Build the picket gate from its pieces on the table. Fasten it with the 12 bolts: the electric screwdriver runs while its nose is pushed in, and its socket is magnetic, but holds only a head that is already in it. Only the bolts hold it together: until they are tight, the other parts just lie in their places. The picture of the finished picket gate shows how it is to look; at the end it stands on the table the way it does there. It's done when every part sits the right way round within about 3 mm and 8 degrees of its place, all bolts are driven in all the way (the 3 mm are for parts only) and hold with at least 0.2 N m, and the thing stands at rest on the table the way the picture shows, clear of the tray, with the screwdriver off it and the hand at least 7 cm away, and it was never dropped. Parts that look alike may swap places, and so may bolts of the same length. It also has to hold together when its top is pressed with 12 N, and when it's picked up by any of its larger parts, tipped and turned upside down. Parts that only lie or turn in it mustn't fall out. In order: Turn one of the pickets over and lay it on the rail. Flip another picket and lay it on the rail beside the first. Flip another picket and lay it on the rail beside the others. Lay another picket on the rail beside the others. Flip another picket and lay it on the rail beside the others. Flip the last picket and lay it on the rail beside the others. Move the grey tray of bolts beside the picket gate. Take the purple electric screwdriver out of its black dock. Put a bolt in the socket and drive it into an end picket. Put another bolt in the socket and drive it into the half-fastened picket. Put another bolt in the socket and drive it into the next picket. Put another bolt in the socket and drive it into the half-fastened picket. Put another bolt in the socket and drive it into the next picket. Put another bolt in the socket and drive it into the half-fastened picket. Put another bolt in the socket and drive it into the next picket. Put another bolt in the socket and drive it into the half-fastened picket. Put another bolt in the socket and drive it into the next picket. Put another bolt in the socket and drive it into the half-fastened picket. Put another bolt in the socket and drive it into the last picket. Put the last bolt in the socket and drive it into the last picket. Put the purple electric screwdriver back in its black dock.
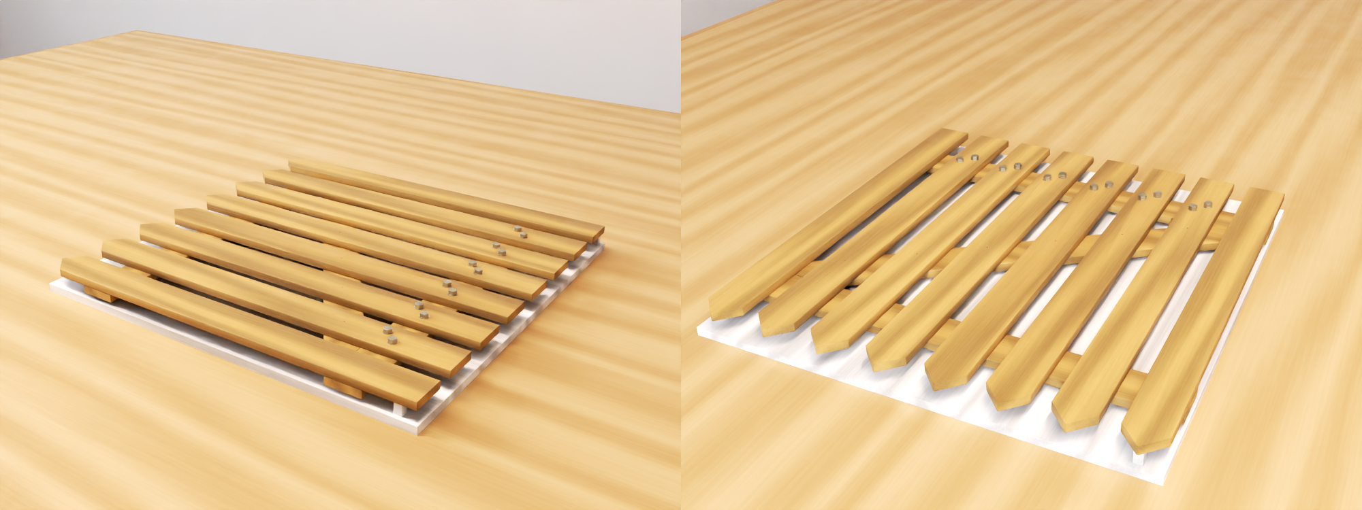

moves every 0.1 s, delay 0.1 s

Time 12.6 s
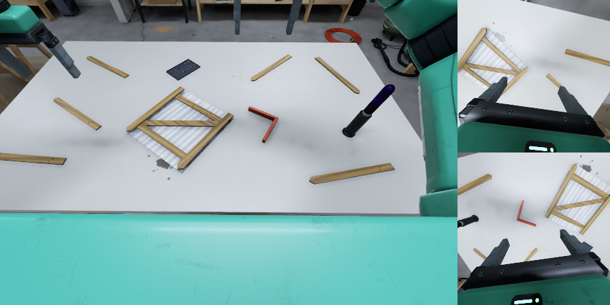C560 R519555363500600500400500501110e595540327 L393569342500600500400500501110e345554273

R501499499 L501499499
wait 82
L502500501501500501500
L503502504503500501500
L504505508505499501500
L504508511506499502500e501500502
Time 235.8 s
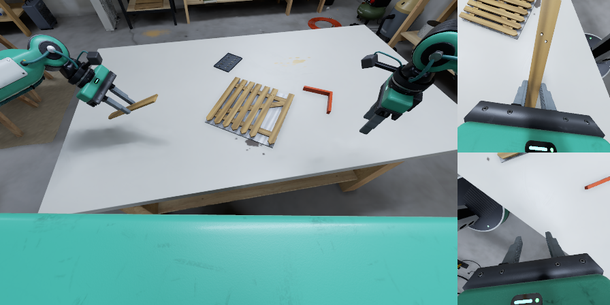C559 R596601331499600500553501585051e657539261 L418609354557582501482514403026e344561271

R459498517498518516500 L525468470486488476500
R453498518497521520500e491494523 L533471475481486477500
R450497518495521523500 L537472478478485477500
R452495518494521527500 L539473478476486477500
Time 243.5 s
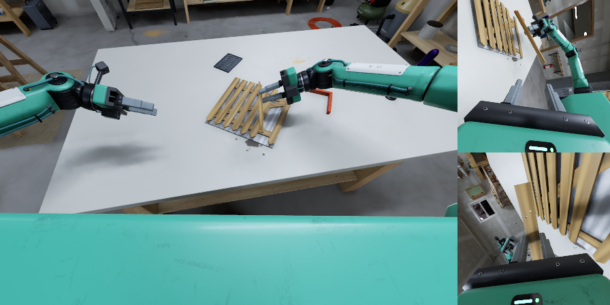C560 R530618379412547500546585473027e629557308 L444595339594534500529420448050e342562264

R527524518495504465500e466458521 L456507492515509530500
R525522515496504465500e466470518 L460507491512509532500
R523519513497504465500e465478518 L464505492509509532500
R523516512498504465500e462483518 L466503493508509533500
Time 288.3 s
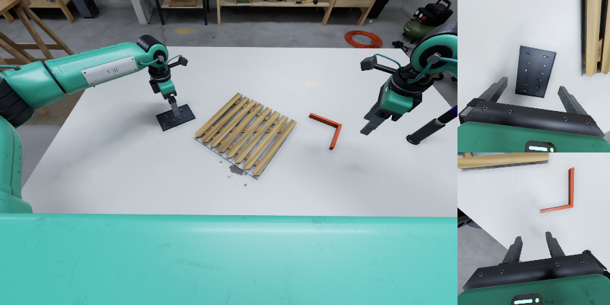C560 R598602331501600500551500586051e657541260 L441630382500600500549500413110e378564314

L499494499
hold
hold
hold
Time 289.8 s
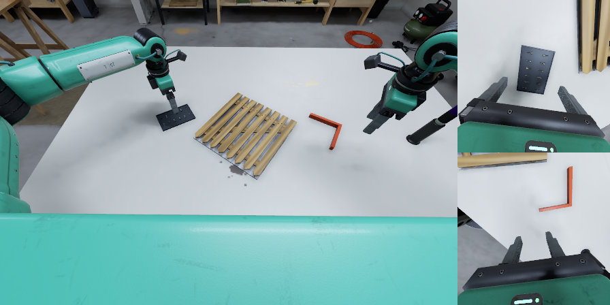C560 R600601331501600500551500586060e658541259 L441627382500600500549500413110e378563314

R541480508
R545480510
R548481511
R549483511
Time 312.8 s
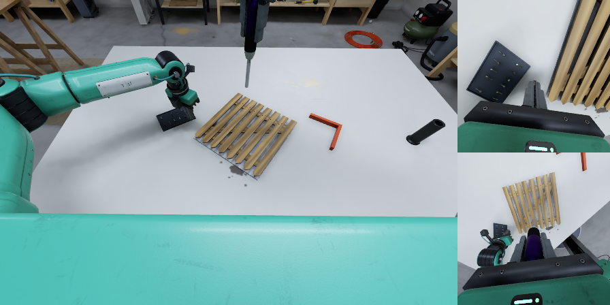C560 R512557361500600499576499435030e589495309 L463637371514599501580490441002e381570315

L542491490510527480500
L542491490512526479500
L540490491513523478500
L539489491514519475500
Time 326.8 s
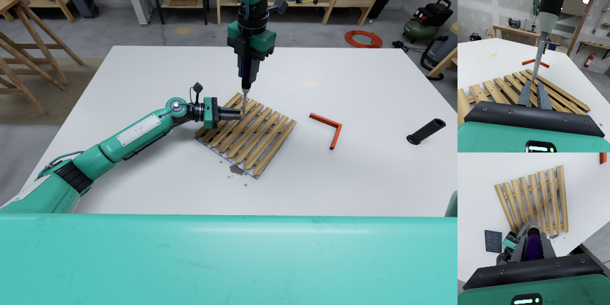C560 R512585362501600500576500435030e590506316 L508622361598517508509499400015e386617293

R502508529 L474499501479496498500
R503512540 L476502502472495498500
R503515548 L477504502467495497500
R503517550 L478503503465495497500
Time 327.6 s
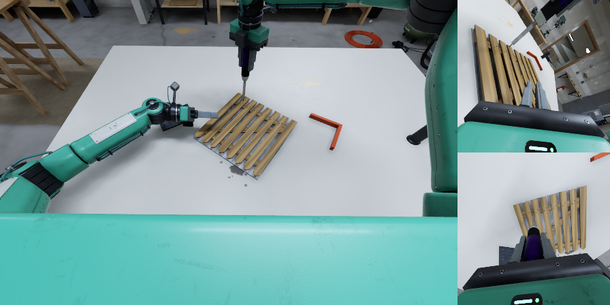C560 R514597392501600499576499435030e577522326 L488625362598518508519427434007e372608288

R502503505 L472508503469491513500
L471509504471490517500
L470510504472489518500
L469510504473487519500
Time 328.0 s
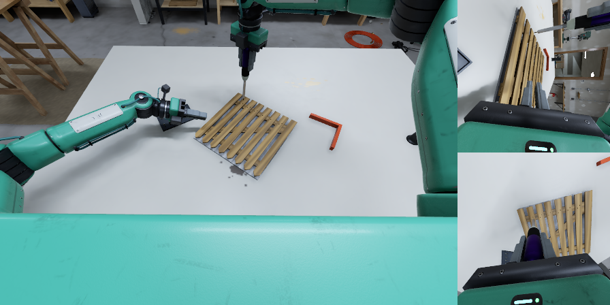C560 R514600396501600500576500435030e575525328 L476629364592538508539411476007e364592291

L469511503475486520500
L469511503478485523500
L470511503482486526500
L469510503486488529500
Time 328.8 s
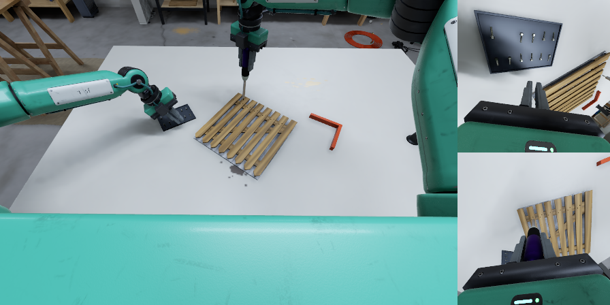C560 R514600396501600500576500435030e575525328 L450639367540592503584462539007e364562302

L477504501497493526500
L484501500498496518500
L492500499499498511500
hold
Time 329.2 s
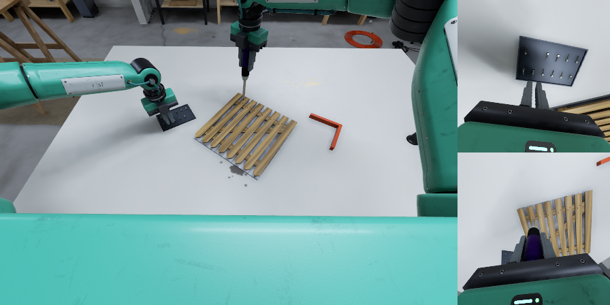C560 R514600396501600500576500435030e575525328 L439641368504600501587496549007e371555309

L500499499
L501499499
hold
hold
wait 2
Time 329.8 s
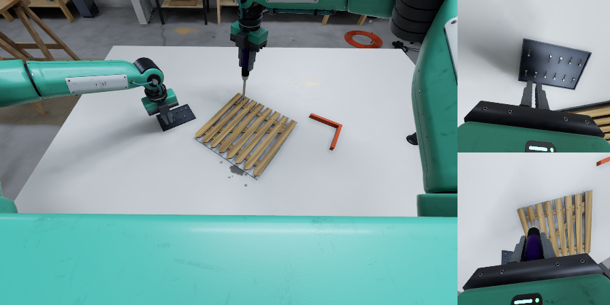C560 R514600396501600500576500435030e575525328 L439641368500600500587500550007e372555310

hold
hold
hold
hold
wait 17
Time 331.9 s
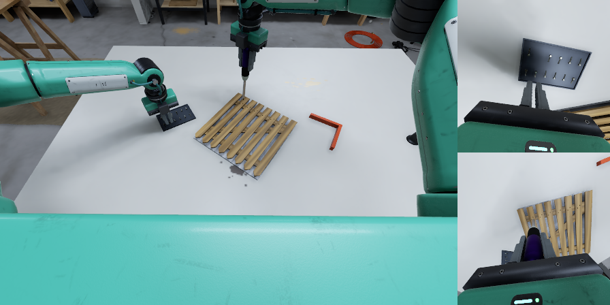C560 R514600396501600500576500435030e575525328 L439641368500600500587500549007e372555310

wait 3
R501500499 L500500500
R501503501 L500504501
R502506503 L500508502
R502509503 L500512503
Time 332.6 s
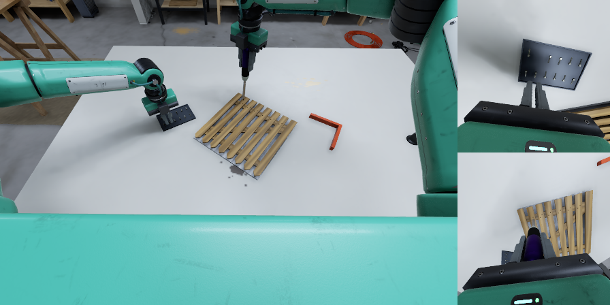C560 R514601397501600500576500435030e575526328 L438642368500600500587500549007e372555310

R502510502 L499512503
R501508500 L500510502
R500505499 L500507500
R500502498 L500504499
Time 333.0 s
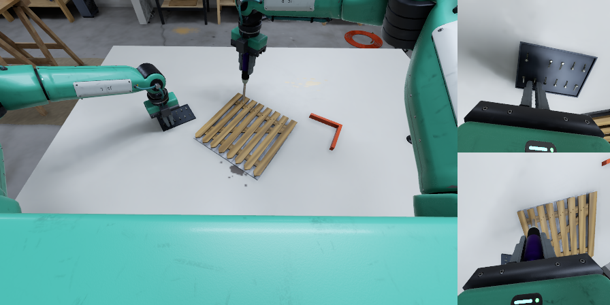C560 R515605398501600500576500435030e574528329 L438647370500600500587500549007e374558311

L500502499
hold
hold
hold
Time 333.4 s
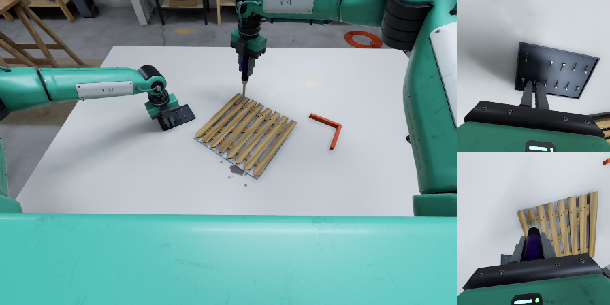C560 R515606398501600500576500435030e574529329 L438648370500600500587500549008e374558311

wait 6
L500501499500500500503
R501498499 L500500499500500500503
L500500499500500500490
R500497498
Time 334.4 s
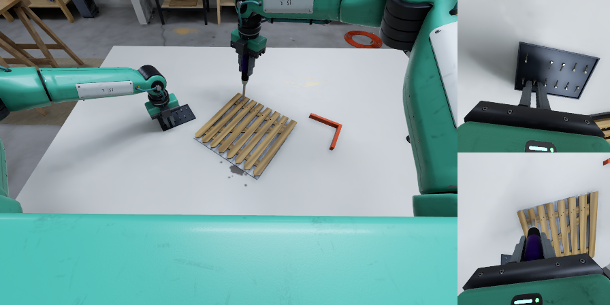C560 R515606398501600500576500435030e574529329 L438648370500600500587500549010e374558311

R499497497
R499498497
R500500498 L501499499
L501495499
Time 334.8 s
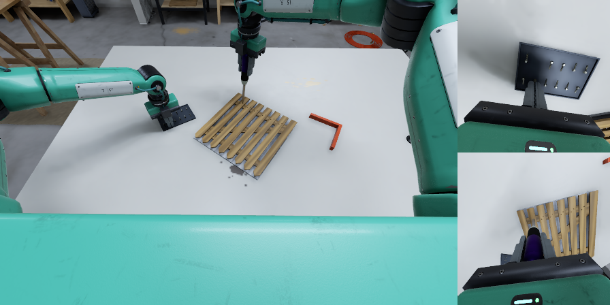C560 R514606398501600500576500435030e574529329 L438648370500600500587500550002e374558311

R501500499 L501490499
L501485499
L500483499e501490501
L500488499
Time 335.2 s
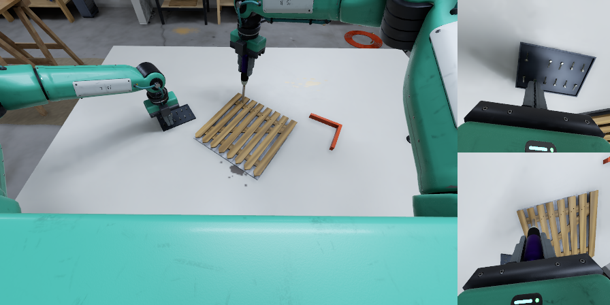C560 R514606398501600500576500435030e574529329 L438645370500600500587500549002e373557311

L501494499
hold
hold
hold
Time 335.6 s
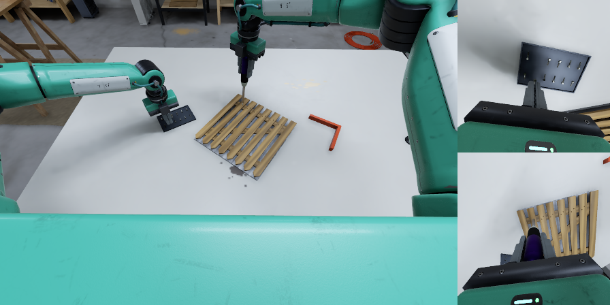C560 R514608398501600500576500435030e574530329 L438644370500600500587500550002e373556311

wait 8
L503499499500504500500
L506499499500509499500
R502500498 L511499500501515498500
L514498500501521498500
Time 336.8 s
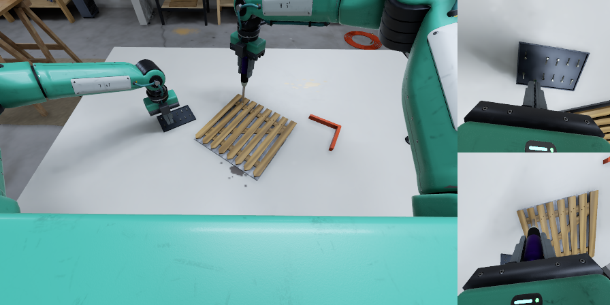C560 R514608398501600500576500435030e574530329 L439644370501600500590499544002e374556311

L518498500501528497500
R502499498 L520498500502531496500
L521499500503533496500
L521499500503533496500
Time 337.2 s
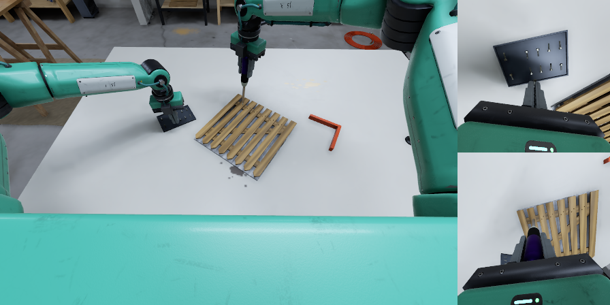C560 R514608397500600500576500435030e575529329 L446643370505600501600495508002e376558313

R501498499 L523498500503532495500e510503507
L525497501504532494500
L527496501506532492500
L528497501507532491500
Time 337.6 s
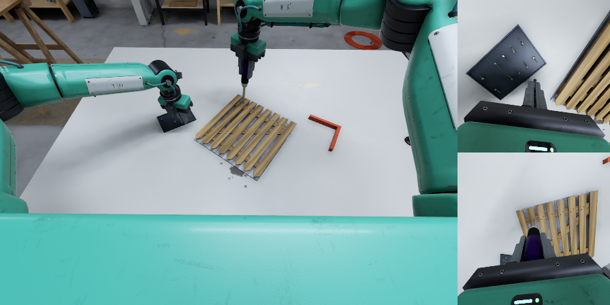C560 R515609397501600500576500435030e575530329 L455644371513599501591489461002e379560315

L530496501508531490500
L532496501509530489500
L533497500510530487500
L533497500511529487500
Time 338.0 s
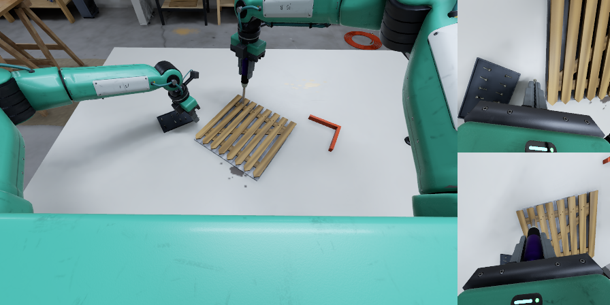C560 R515609397501600500576500435030e575530329 L467643372527596503563484424002e381564316

L536496501512526485500
L539495502513522482500
L540496501513518479500e506526499
L539497501512514479500
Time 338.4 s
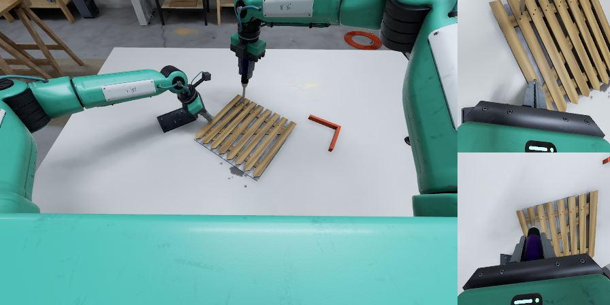C560 R514609397501600500576500435030e575530329 L480642372545589504530489405002e383572316

L531499501509510483500
L522501501506506489500
L512503500504503494500
L505503498
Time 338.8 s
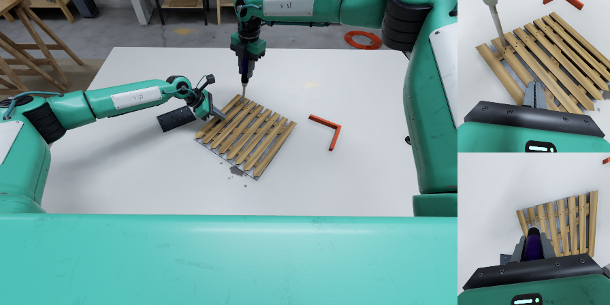C560 R514608397501600500576500435030e575529329 L495641373569572506509499400002e385581315

L501501498
hold
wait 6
R501499499
R500500500
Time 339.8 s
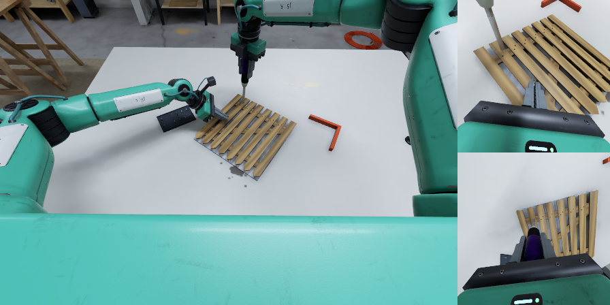C560 R514608397501600500576500435030e575529329 L496642373570571506508500400002e385583314

R500501501
R500501500
R501501499
R501501498
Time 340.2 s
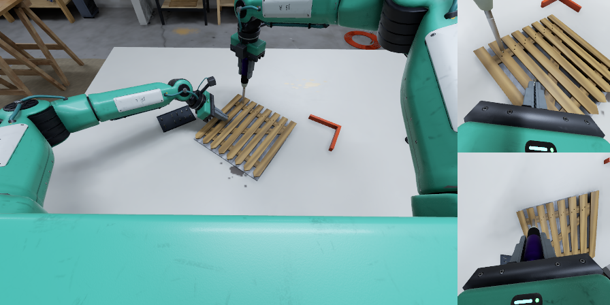C560 R514609398501600500576500435030e574530329 L496642373570571506508500400002e385583314

hold
hold
hold
hold
hold
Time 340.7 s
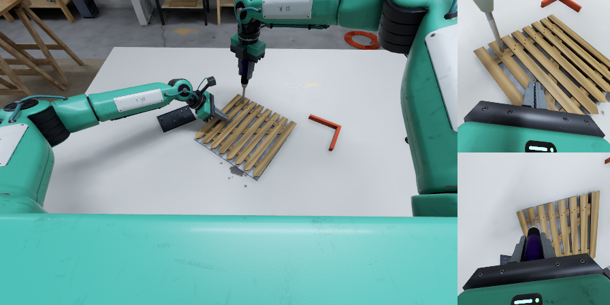C560 R514610398501600500576500435030e574531329 L496642373570571506508500400002e385583315

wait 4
R500500499
hold
R499500499
R499500499
hold
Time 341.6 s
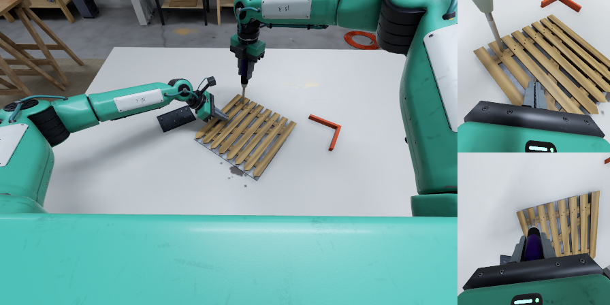C560 R514610398501600500576499435030e574531330 L496642373570571506508500400002e385583315

hold
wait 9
R501499499
R502499499
R502499500
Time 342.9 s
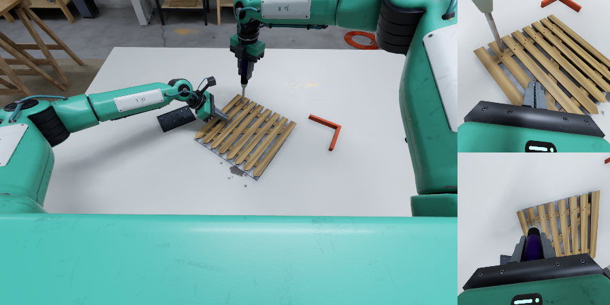C560 R514610398501600500576500435030e574531330 L496642373570571506508500400002e386583315

hold
R501499499
hold
hold
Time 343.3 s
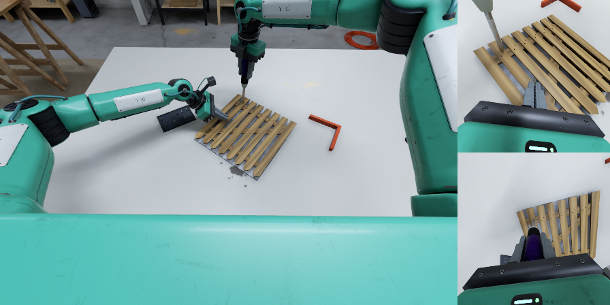C560 R514610398500600500576500435030e574531329 L496642373570571506508500400002e385583315

hold
hold
R501499499
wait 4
R501499498
R501499497
R500499496
hold
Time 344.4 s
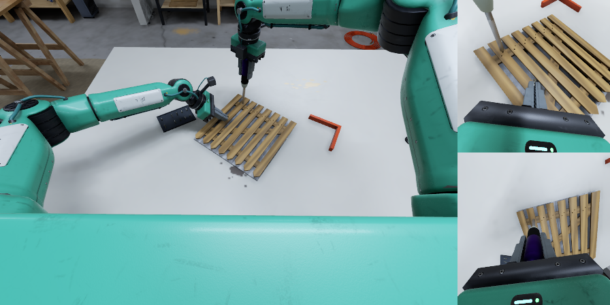C560 R515610398500600500576500435030e574531329 L496642373570571506508500400002e385583315

R500499497
R501499497
hold
hold
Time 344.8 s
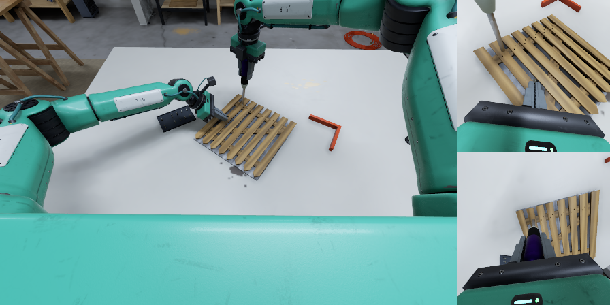C560 R514610397501600501576500435030e575530329 L496642373570571506508500400002e385583315

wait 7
R501499499
R501499500
R501499501
R501499501
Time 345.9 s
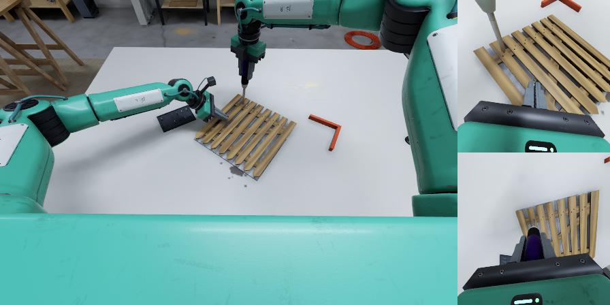C560 R515610397500600500576500435030e575530329 L496642373570571506508500400002e385583315

R501499501
hold
R500499500
hold
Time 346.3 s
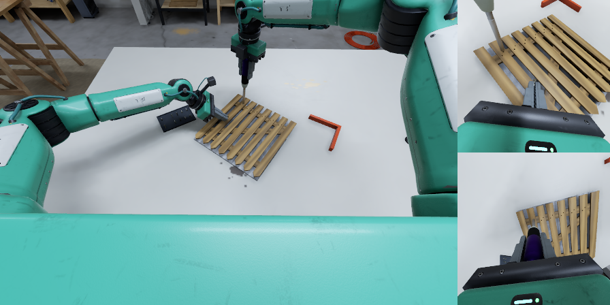C560 R515610398501600500576500435030e574531329 L496642373570571506508500400002e385583315

hold
hold
R501499499
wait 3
R500499499
hold
R499499499
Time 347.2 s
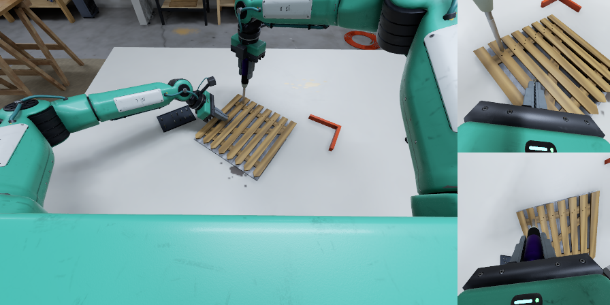C560 R515610398501600500576500435030e574531329 L496642373570571506508500400002e385583315

R498499499
hold
R499499499
hold
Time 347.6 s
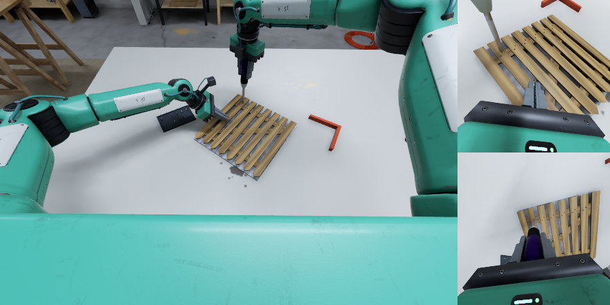C560 R514610398501600500576499435030e573531330 L496642373570571506508500400002e385583315

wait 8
R500500499
R500501499 L501501499
R500503499 L500503499
R501505499 L500504499
R501505499 L500504499
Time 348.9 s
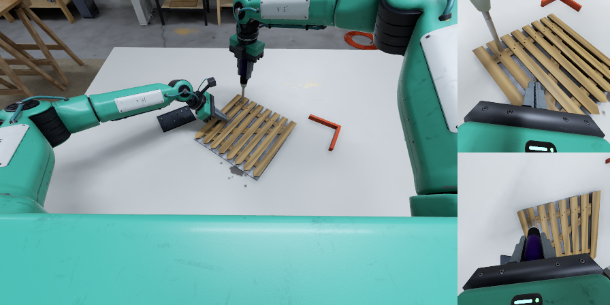C560 R514610398501600500576499435030e573531330 L496643373570571506508500400002e386583315

R501506499 L501503499
R501506499 L501503499
R501506499 L501503500500500500500
hold
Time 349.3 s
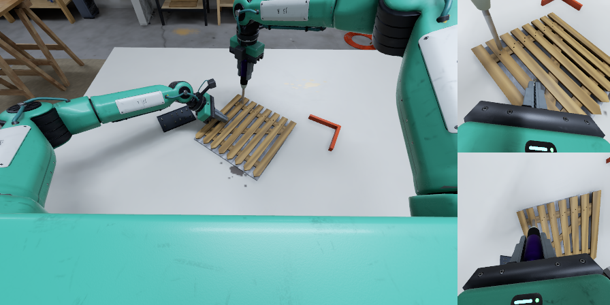C560 R514611399501600500576499435030e573532330 L496644374570571506508500400002e386584315

hold
hold
R500506500
R500507499
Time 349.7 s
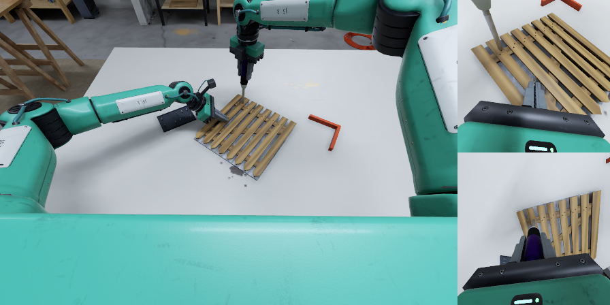C559 R514611399501600500576499435030e573532331 L496644374571570506508500400002e386585315

hold
hold
hold
hold
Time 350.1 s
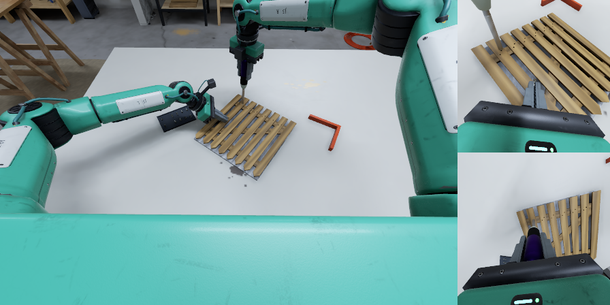C559 R514611399501600500576499435030e573532331 L496644374571571506508500400002e386585315

hold
hold
hold
hold
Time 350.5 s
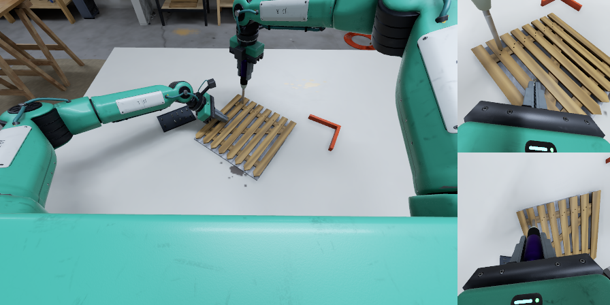C559 R514611399501600500576499435030e573532331 L496644374571570506508500400002e386585315

R501508500
hold
R500508500
hold
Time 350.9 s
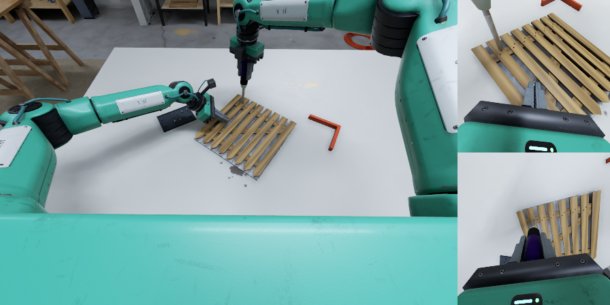C559 R514611399501600500576499435030e573532331 L496644374571570506508500400002e386585315

hold
hold
R501509499
hold
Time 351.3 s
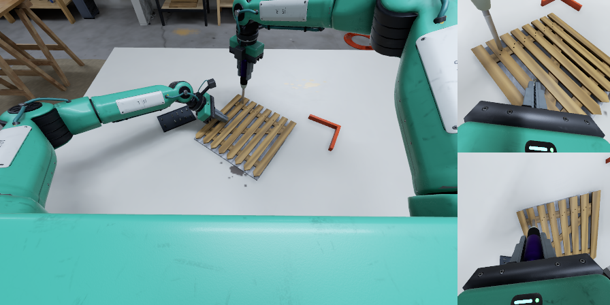C559 R514611399501600500576499435030e572532331 L496644374571570506508500400002e386585315

hold
hold
hold
R501510500
